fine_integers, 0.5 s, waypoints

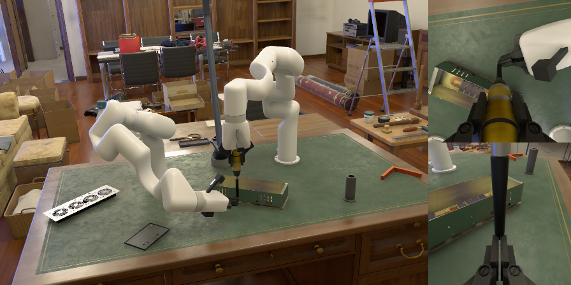R 507 -85 71, -27 91 -31, 96 28 0, 2. L 501 -61 245, 0 -1 -100, -12 -99 1, 32. Camera 1867 -446 856, -91 20 -36, 24 97 -5
50678,-8477,7142,-11861,-15893,-8605,185,50065,-6082,24463,31301,-1855,72,3221

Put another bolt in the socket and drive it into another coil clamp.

50684,-8483,7224,-11844,-15875,-8622,36,49985,-6165,24392,29997,-8991,27,0
